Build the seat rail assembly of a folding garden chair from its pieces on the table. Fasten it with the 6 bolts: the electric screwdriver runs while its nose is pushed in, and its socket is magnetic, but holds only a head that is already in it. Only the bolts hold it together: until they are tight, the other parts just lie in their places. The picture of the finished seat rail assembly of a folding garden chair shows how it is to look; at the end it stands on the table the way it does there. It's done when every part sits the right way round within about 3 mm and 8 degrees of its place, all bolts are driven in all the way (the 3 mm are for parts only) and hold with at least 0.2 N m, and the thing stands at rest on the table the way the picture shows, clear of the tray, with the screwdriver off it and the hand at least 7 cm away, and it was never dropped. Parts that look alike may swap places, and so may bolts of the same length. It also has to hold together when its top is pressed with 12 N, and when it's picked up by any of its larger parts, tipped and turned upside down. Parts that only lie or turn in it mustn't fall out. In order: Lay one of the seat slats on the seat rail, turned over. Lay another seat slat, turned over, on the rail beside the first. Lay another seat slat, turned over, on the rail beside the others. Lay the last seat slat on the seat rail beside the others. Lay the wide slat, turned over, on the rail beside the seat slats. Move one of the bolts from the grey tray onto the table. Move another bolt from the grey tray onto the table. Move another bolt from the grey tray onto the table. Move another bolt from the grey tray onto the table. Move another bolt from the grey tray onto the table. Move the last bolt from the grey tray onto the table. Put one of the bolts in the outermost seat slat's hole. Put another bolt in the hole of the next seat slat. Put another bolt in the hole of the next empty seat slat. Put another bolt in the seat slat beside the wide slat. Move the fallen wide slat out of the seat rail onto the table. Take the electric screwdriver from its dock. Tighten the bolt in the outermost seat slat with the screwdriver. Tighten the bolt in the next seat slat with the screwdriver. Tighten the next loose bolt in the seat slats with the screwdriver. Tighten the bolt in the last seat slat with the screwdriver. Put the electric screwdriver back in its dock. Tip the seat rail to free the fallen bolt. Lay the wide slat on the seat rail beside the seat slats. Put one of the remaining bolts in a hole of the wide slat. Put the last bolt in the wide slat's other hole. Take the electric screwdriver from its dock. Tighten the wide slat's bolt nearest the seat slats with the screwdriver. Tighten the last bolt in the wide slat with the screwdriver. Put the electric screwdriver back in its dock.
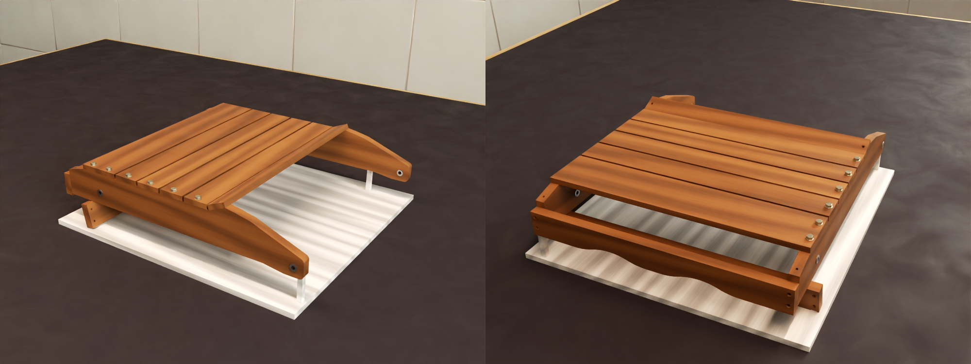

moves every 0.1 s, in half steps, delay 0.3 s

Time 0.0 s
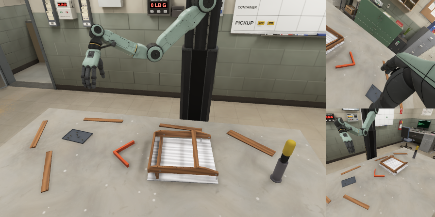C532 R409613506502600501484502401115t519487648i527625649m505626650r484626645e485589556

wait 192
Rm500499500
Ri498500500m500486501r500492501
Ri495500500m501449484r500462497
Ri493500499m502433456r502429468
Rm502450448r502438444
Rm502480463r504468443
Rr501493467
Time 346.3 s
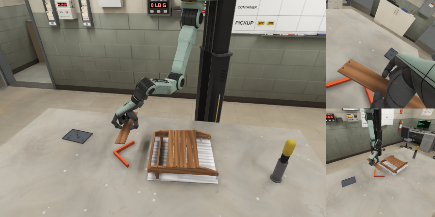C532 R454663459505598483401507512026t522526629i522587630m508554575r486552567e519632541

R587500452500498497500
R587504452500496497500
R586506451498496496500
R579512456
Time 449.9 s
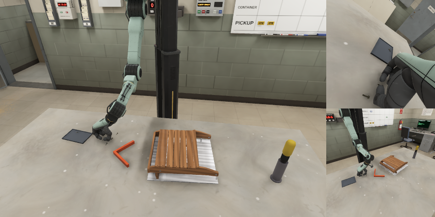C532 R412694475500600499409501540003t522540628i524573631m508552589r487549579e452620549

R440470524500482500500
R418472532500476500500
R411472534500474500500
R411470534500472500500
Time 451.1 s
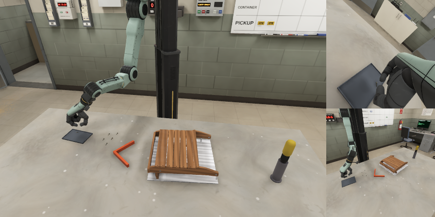C532 R375678489502600499400502503003t522540628i524573631m508552589r487549580e441628569

hold
hold
R500500500
hold
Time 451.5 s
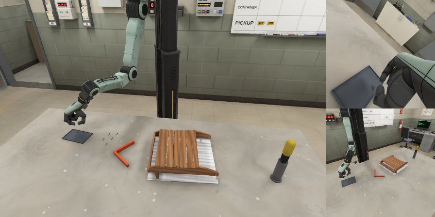C532 R371677491502600499400502499003t522540628i524573631m508552589r487549580e441629570

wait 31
R499502502499506502500
R500506503498514503500
R501514506496528505500
R499520507495540506500
R501524508494552508500
R503526510494560508500
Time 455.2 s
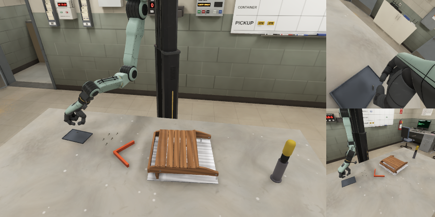C532 R371678491500600498400500504003t522540628i524573631m508552589r487549580e441629570

R503526510494556508500
R501522508494550508500
R501518508495542506500
R501514506498532503500
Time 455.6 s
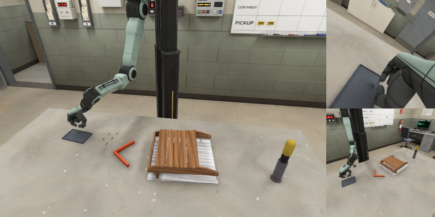C532 R371683493493600494409496542003t522540628i524573631m508552589r487549580e440626564

R500508503499520502500
R499504502499512502500
hold
hold
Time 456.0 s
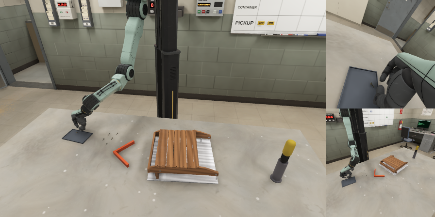C532 R371687494486599494426494567003t522540628i524573631m508552589r487549580e438621556

R500500500500500500500
hold
hold
hold
hold
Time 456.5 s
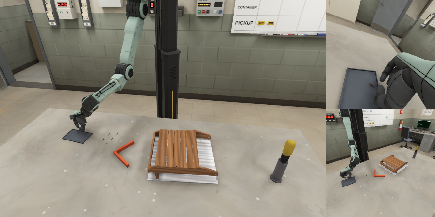C532 R371688494485599494432494573003t522540628i524573631m508552589r487549580e437620555

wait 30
R498500499500498500500
R497502498500494500500
R494506495500486500500
R491510493500478500500
R491512493500476500500
R492516494500480500500
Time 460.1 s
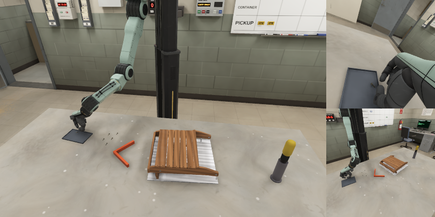C532 R371689494485599494430494571003t522540628i524573631m508552589r487549580e437620555

R494516495500486500500
R498514499
R500510500
hold
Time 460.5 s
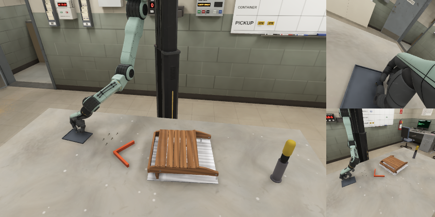C532 R369691492487599492419494559003t522540628i524573631m508552589r487549580e438622558

hold
hold
hold
Ri500498500
Rt500504501i500495500
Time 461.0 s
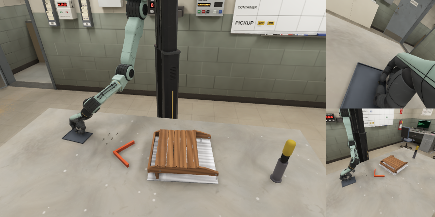C532 R369693492487599492418494557003t522541628i524573631m508552589r487549580e438623558

Ri500495500
Rt500504500i500495500
Rt500504500i500495500
Ri501495500
Rt500504500
Rt500504500
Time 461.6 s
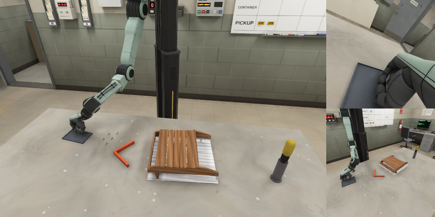C532 R369693492487599491418494557000t522544629i524568631m508552589r487549580e438623558

Rt500502499i500497499m500500499r500500499
Rt501503498i501495497m500500496r500500496
hold
Rm500500496r500500496
